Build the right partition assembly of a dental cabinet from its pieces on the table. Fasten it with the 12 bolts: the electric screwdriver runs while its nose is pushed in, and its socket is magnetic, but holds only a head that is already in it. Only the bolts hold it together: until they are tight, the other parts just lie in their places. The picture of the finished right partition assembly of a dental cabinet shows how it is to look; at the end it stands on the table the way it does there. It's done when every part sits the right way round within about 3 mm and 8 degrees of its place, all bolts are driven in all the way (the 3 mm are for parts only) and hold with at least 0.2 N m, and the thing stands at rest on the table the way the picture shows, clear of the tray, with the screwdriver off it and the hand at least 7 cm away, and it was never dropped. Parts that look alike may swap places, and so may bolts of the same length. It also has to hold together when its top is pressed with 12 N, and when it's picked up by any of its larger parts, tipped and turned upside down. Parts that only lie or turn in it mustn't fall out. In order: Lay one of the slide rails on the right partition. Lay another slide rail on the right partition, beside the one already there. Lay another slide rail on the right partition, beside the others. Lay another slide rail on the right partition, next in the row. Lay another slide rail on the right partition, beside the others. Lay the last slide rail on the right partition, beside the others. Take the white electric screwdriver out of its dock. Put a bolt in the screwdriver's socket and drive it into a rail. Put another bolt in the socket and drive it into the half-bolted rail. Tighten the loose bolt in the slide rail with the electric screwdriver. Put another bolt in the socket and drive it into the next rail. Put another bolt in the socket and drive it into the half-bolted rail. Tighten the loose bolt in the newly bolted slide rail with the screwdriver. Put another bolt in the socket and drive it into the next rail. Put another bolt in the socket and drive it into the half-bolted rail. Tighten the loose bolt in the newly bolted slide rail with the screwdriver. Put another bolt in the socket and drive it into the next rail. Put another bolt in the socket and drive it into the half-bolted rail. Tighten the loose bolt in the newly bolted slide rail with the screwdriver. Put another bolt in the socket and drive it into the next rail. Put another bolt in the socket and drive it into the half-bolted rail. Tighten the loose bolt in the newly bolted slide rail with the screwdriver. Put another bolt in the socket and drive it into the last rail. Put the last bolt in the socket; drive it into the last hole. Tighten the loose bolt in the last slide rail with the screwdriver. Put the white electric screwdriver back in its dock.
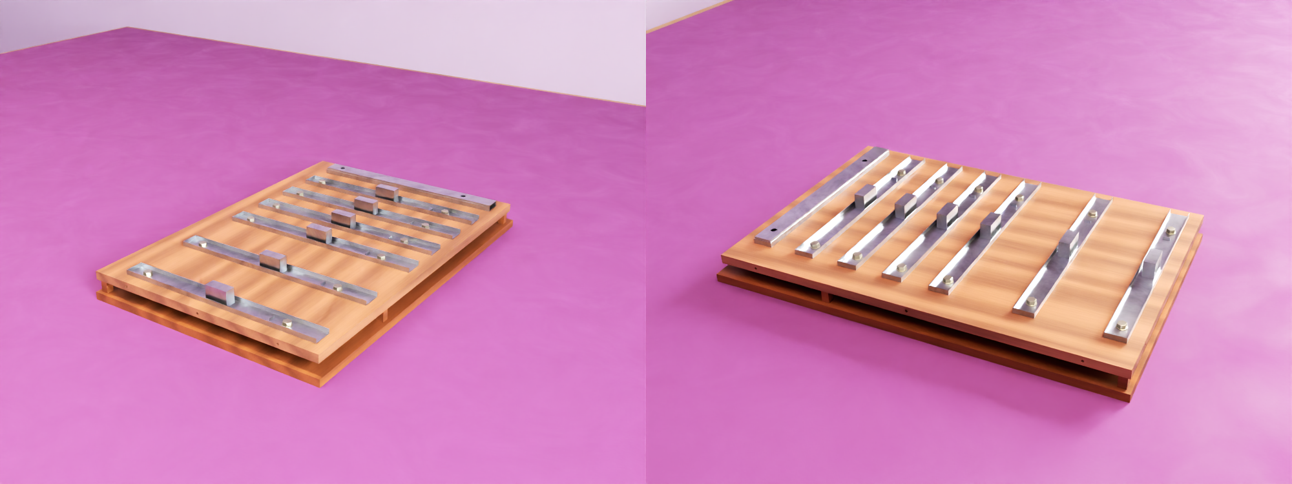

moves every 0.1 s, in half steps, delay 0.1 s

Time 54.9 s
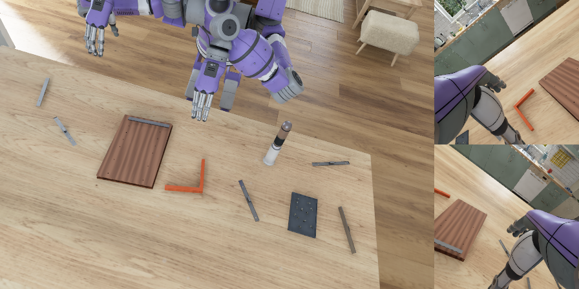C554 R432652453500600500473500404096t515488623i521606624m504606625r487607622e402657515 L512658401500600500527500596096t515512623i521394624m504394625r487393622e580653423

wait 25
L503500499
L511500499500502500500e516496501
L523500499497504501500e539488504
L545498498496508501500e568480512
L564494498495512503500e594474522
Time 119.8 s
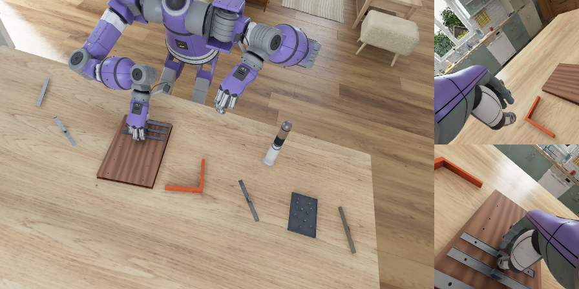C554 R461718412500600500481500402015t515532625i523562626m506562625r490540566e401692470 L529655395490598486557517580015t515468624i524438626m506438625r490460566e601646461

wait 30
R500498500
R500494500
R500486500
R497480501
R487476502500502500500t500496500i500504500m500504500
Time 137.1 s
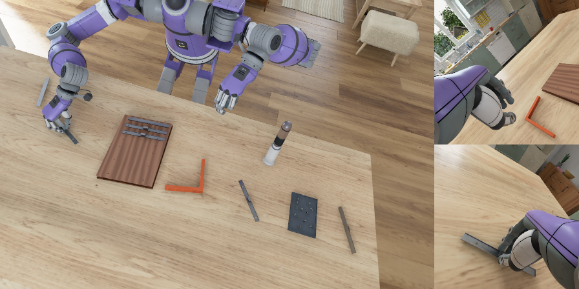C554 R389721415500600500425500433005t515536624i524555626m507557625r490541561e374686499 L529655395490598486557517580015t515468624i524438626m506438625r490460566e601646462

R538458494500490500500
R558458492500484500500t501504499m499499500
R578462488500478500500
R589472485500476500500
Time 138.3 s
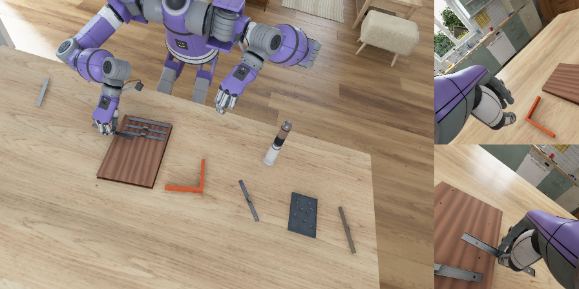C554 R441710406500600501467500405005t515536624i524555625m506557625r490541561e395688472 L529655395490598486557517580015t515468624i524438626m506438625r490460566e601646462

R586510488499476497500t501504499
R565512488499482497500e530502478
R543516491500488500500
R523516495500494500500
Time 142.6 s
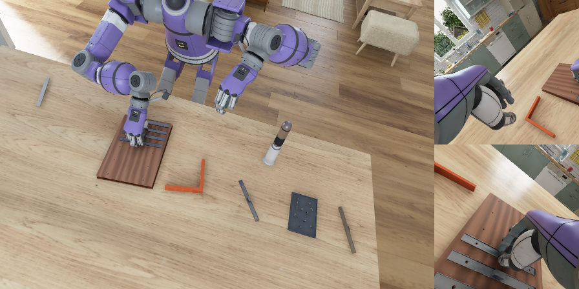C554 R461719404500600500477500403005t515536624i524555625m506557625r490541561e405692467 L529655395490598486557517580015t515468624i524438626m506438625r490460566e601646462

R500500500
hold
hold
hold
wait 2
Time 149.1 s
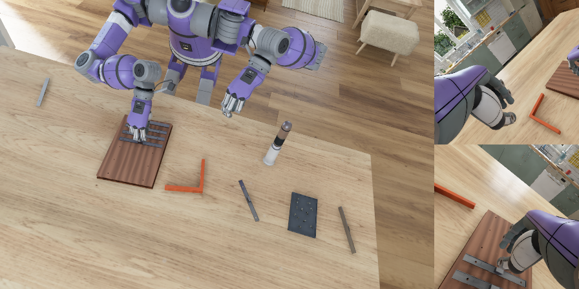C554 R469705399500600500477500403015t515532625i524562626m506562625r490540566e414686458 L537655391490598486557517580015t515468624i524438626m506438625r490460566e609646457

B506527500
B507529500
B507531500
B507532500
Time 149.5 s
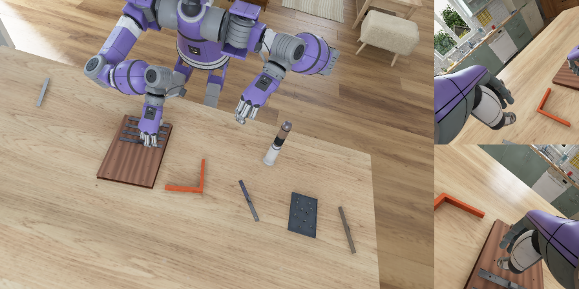C554 R480705393500600500477500403015t515532625i524562626m506562625r490540566e425686452 L548655384490598486557517580015t515468624i524438626m506438625r490460566e620646451

B508535500
B509537500
B509538501
B509539501
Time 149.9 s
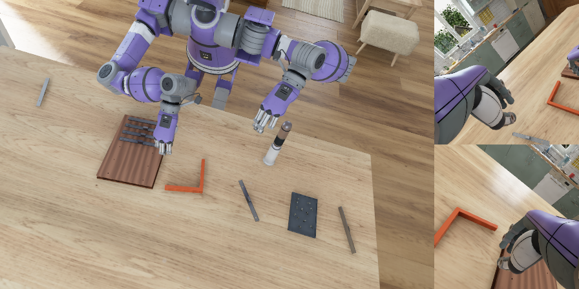C554 R492705386500600500477500403015t515532625i524562626m506562625r490540566e439686445 L560655378490598486557517580015t515468624i524438626m506438625r490460566e634646443

B509539500
B509539500
B509539500
B509539500
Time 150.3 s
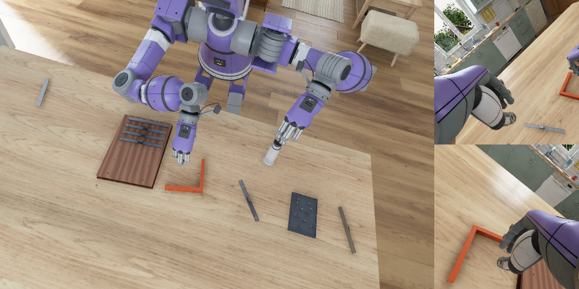C554 R507705378500600500477500403015t515532625i524562626m506562625r490540566e454686436 L575655369490598486557517580015t515468624i524438626m506438625r490460566e649646435

B509539500
B509538500
B509538500
B508536500
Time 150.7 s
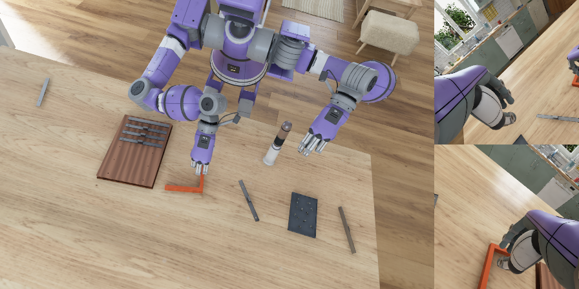C554 R522705370500600500477500403015t515532625i524562626m506562625r490540566e469686428 L591655361490598486557517580015t515468624i524438626m506438625r490460566e664646426

B508534500
B507532500
B507529500
B506527500
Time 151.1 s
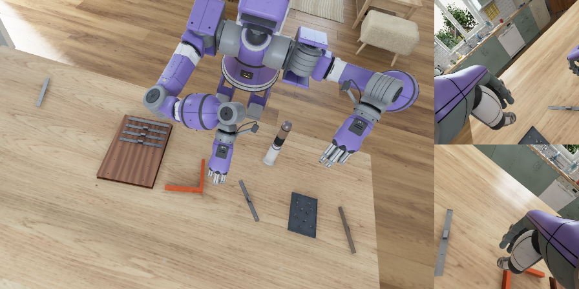C554 R535705362500600500477500403015t515532625i524562626m506562625r490540566e482686421 L604655354490598486557517580015t515468624i524438626m506438625r490460566e677646420

B506525500
B505522500
B505520500
B504517500
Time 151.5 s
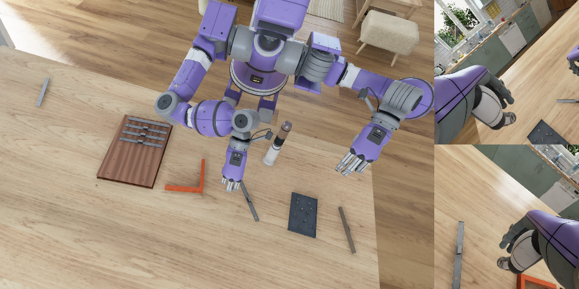C554 R545705357500600500477500403015t515532625i524562626m506562625r490540566e491686416 L613655349490598486557517580015t515468624i524438626m506438625r490460566e686646415

B503514500
B502510500
B502506500
B501503500
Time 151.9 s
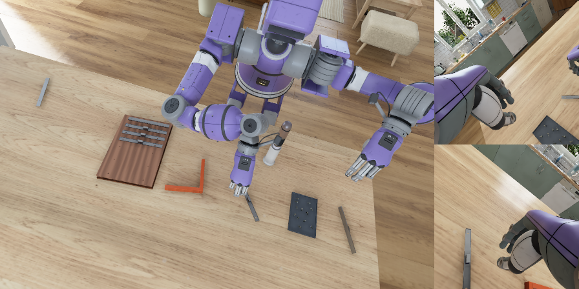C554 R550705355500600500477500403015t515532625i524562626m506562625r490540566e495686414 L618655346490598486557518580015t515468624i524438626m506438625r490460566e690646412

hold
hold
hold
hold
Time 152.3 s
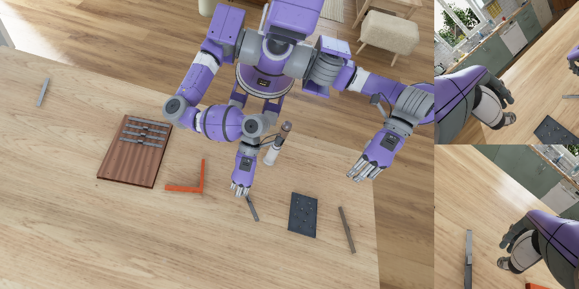C554 R550705354500600500477500403015t515532625i524562626m506562625r490540566e495686413 L618655346490598486557517580015t515468624i524438626m506438625r490460566e690646412

hold
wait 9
R500500500500496500500
R502500501500492500500t500499500i500502500m500501500
R504504499500484500500t500497500i500504500m500503500
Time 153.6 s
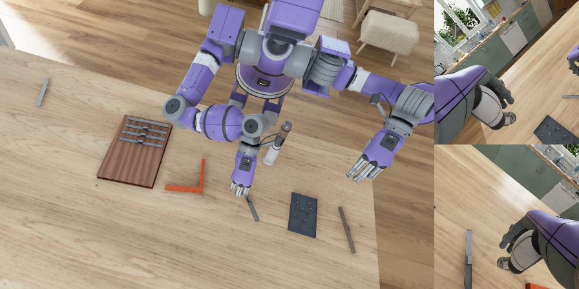C554 R550705354500600500479500402015t515532625i524562626m506562625r490540566e495686414 L618655346490598486557517580015t515468624i524438626m506438625r490460566e690646412

R509506499500472500500i500503500
R511508499500460500500
R511510497500452500500
R511510497500448500500
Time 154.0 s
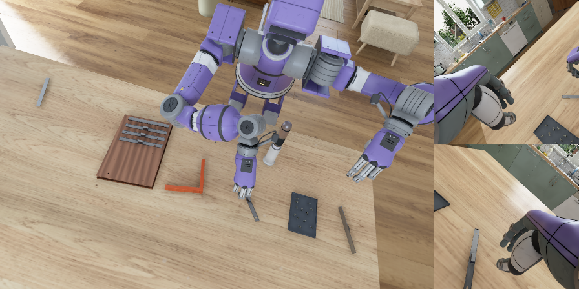C554 R552706354500600500502500400021t515529625i524565626m506565625r490540566e491686416 L618655346490598486557517580015t515468624i524438626m506438625r490460566e690646412

R511510497501446498500
R511510497501446498500
R510512495500448500500
R512510496498448499500e489490503
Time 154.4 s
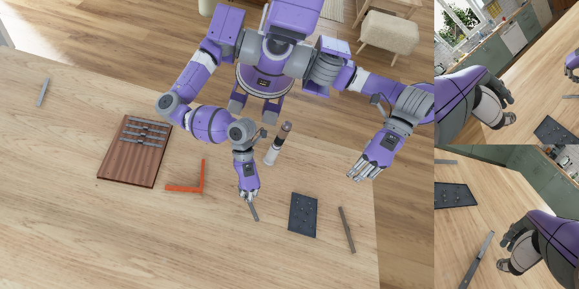C554 R555709353499600501545501411021t515529625i524565626m506565625r490540566e488686418 L618655346490598486557517580015t515468624i524438626m506438625r490460566e690646412

R513510498499446497500
R511510497501446498500
R511510497500446500500
R513510498500448500500
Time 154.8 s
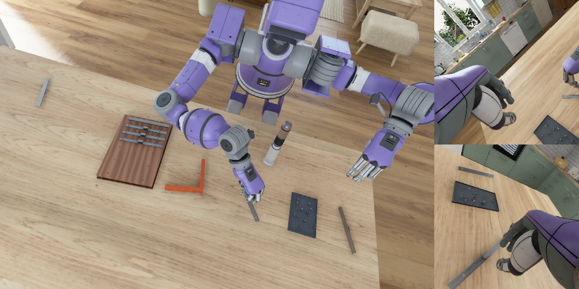C554 R558711353500600500577500436021t515529625i524565626m506565625r490540566e488684417 L618655346490598486557517580015t515468624i524438626m506438625r490460566e690646412

R515512499500446500500
R513510498500446500500
R513510498500446500500
R513510498500448500500
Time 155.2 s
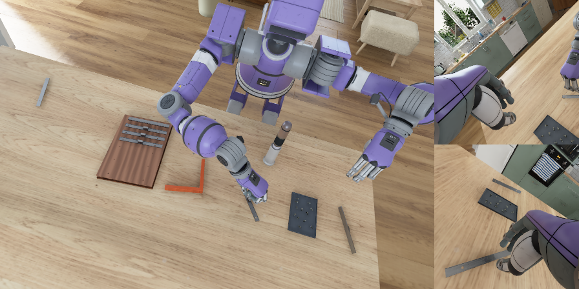C554 R560713353500600500594500466021t515529625i524565626m506565625r490540566e493683413 L618655346490598486557517580015t515468624i524438626m506438625r490460566e690646412

R513510498500446500500
R514508496500448500500
R514510496500448500500
R511510497498454499500
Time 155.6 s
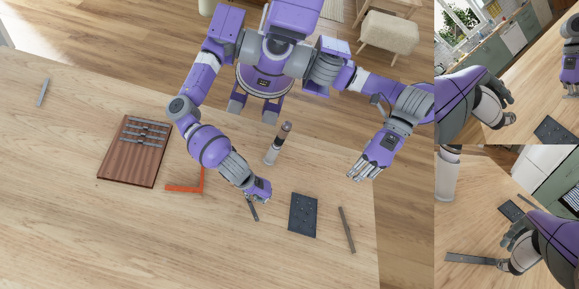C554 R564715352500600500600500510021t515529625i524565626m506565625r490540566e503680407 L618655346490598486557517580015t515468624i524438626m506438625r490460566e690646412

R509508499497460501500
R506506500499474502500
R504504499500484500500
hold
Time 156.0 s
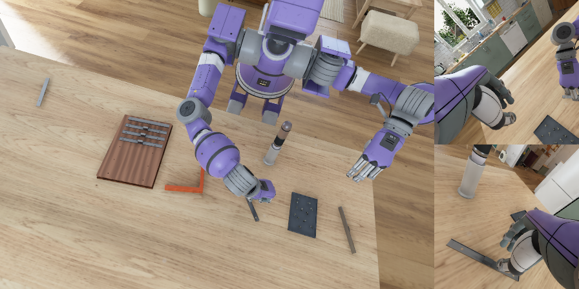C554 R565716352500600500595500530021t515529625i524565626m506565625r490540566e509678404 L618655346490598486557517580015t515468624i524438626m506438625r490460566e690646412

hold
R500500500499500502500
hold
hold
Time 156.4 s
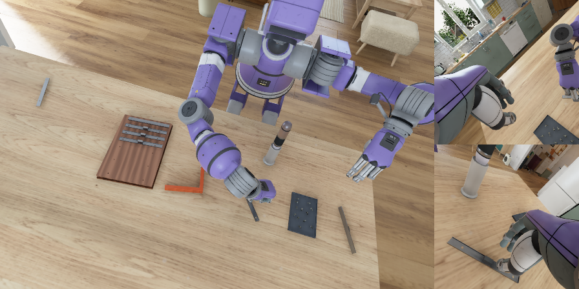C554 R565717352500600500595500532021t515529625i524565626m506565625r490540566e509678404 L618655346490598486557517580015t515468624i524438626m506438625r490460566e690646412

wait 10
R497502501
R497506503
R495508503
R495508503
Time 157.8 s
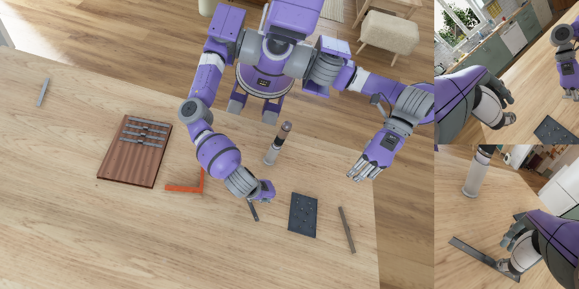C554 R565718352500600500595500532021t515529625i524565626m506565625r490540566e509678405 L618655346490598486557517580015t515468624i524438626m506438625r490460566e690646412

R494508504
R494508504500498500500
R494506504
R495508503
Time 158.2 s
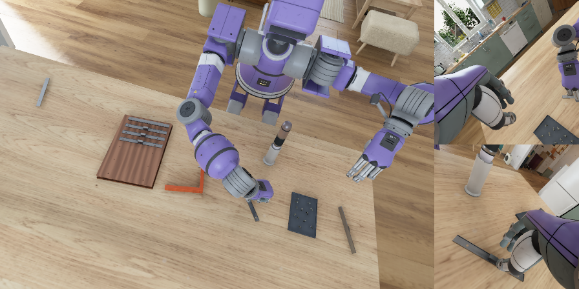C554 R563719353500600499595500532021t515529625i524565626m506565625r490540566e507679405 L618655346490598486557517580015t515468624i524438626m506438625r490460566e690646412

R495508503
R494510504
R496508505
R494508504
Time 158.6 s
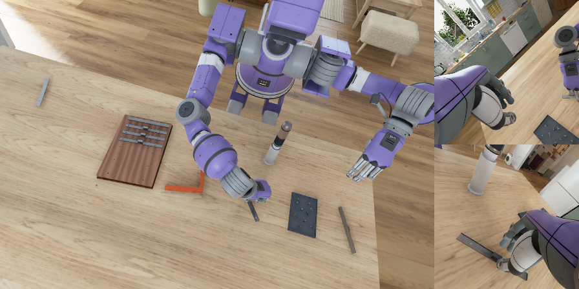C554 R562721354500600500595500533021t515529625i524565626m506565625r490540566e506681406 L618655346490598486557517580015t515468624i524438626m506438625r490460566e690646412

R494508504
R494508504
R497508503
R499508502
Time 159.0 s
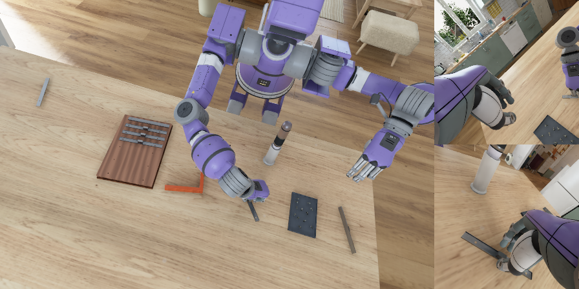C554 R561723355500600499595500533021t515529625i524565626m506565625r490540566e505682407 L618655346490598486557517580015t515468624i524438626m506438625r490460566e690646412

R500506500
R500506500
R502506501
R502506501
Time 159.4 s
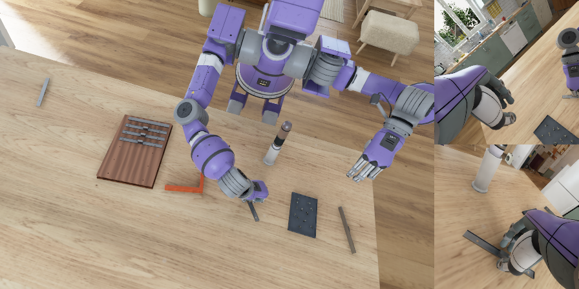C554 R561724355500600500595500532021t515529625i524565626m506565625r490540566e505683407 L618655346490598486557517580015t515468624i524438626m506438625r490460566e690646412

R500506500
R500500500
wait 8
Rt500499500
hold
hold
R499500502t500502500i500498500m500499500
Rt500505500i500495500m500495500
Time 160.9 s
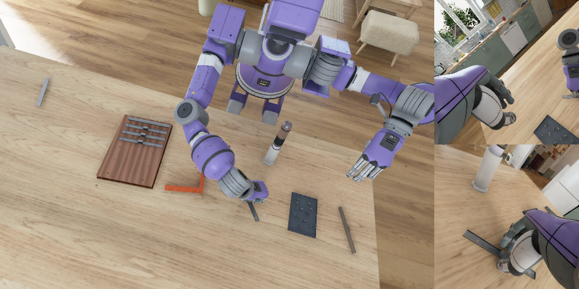C554 R561724355500600500595500533022t515528624i524565626m506565625r490540566e505683407 L618655346490598486557517580015t515468624i524438626m506438625r490460566e690646412

Ri500495500
R498498499t500505500i500494500m500495500
Rt500505500i500494500m500495500
Ri500494500m500495500
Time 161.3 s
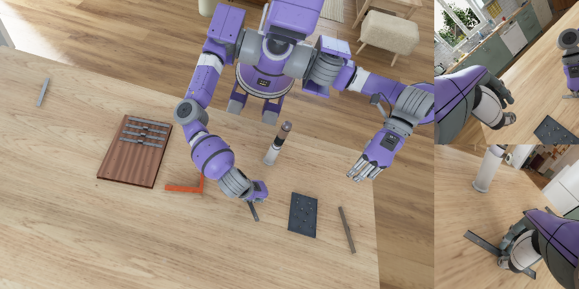C554 R561724355500600500595500533009t515534625i524558626m506559625r490540566e505683407 L618655346490598486557517580015t515468624i524438626m506438625r490460566e690646412

Rt500505500m500495500
Rt499500500i500500499m500495500
R500502500t500504499i499497499m500499499r500500499
Rr500500498
Rt501506498i499496499m500499498r500500497
Rm500498499
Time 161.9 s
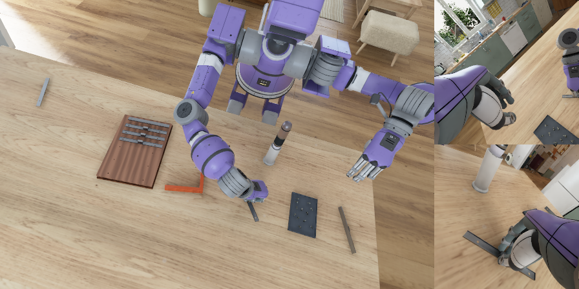C554 R561724355500600500595500533005t515536625i524555626m506556625r490540565e505683407 L618655346490598486557517580015t515468624i524438626m506438625r490460566e690646412

Rr500501498
Rt500505499
hold
R500500500r500500499
R500498500
R500496500
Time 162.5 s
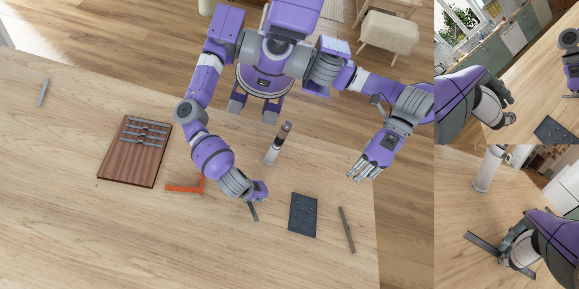C554 R561724355500600500595500533005t515536625i524555625m506556625r490541562e505683407 L618655346490598486557517580015t515468624i524438626m506438625r490460566e690646412

R500488500i500497500
R497478501
R488470504500506500500
R474466508500514500500i499497499
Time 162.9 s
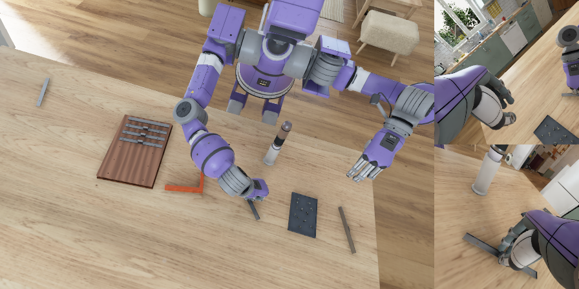C554 R559719356499600499596501530004t515536625i524555626m506556625r490541561e503681408 L618655346490598486557517580015t515468624i524438626m506438625r490460566e690646412

R455462517500526500500
R439462526501536498500t501505499
R424466532501544498500
R415474533500548500500
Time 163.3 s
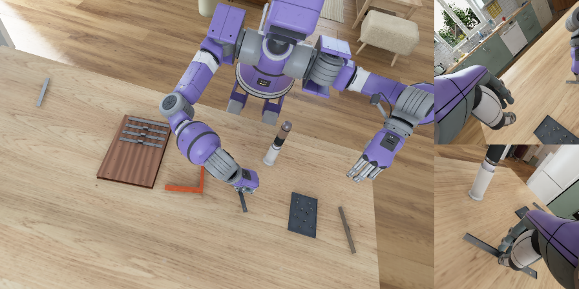C554 R545711361500600499600500502004t515536625i524555626m506556625r490541561e488683416 L618655346490598486557518580015t515468624i524438626m506438625r490460566e690646412

R411486534502550501500e412502574
R408496535503552499500
R408500537501552498500
R410502536500552500500
